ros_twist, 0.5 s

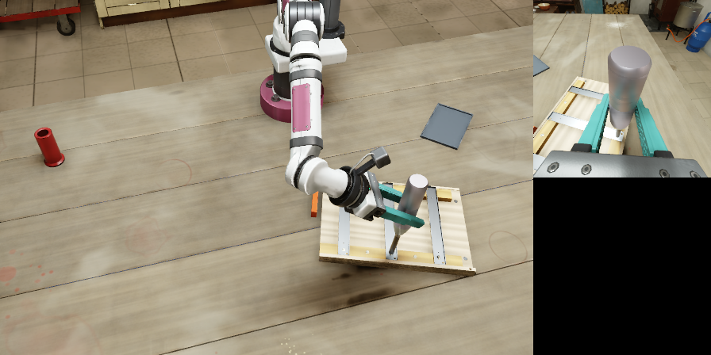R 543 60 921, 13 83 -54, 98 -17 -3, 36. Camera 1045 -352 1668, -65 18 -74, 26 97 0

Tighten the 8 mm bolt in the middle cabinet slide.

twist: {linear: {x: 0.000, y: 0.000, z: 0.000}, angular: {x: 0.00, y: 0.00, z: 0.00}}
gripper: {position: 0.000}
